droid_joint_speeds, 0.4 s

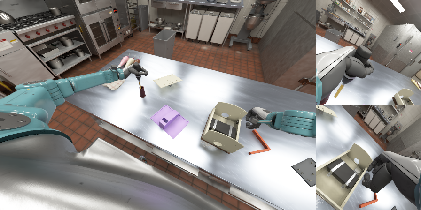R joints 116 42 -146 107 40 -37 98, 519 -262 204, 0 0 -100, 100 0 0, 2, tips 18 34 106, 18 60 108, 6 43 74. L joints 45 61 -59 71 -1 33 145, 575 329 279, 24 -94 -23, -97 -23 -6, 0, tips 15 -44 122, 21 -48 125, 5 -41 121. Torso joints 384. Base. Head 25 53. Camera 112 32 673, 55 26 -80, 43 -91 0

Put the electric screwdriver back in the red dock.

[0.00, 0.00, 0.00, 0.00, 0.00, 0.00, 0.00, 0.98, 0.000, 0.000, 0.000, 0.000, 0.000, 0.000, 0.000, 0.000, 0.000, -0.26, -0.26, 0.44, -0.06, 0.25, -0.66, -0.38, 1.00, 0.000, 0.000, 0.000, 0.000, 0.000, 0.000, 0.000, 0.000, 0.000, 0.000, 0.000, 0.000, 0.000, 0.00, 0.00]
